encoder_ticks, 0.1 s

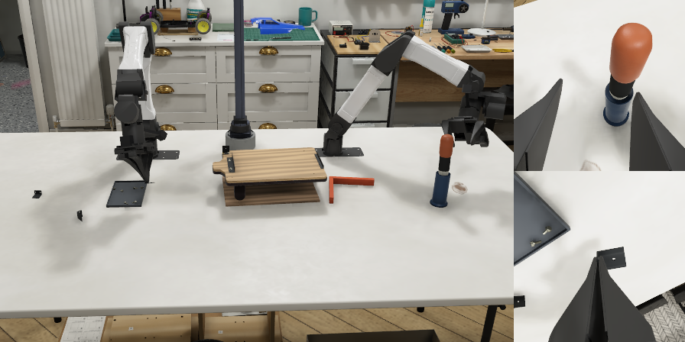R joints 1 -3 118 39 85 21, 385 -263 83, 44 10 -89, 27 93 24, 1. L joints -65 30 83 66 29 77, 380 584 174, 80 -36 -48, -51 -83 -22, 63. Camera 1876 -40 835, -90 5 -44, 5 100 0
2058,2018,3388,2488,3010,2285,1,1309,2388,2995,2795,2375,2925,63

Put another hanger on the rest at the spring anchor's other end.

2122,1984,3412,2448,2995,2390,0,1340,2337,2941,2828,2412,2857,59
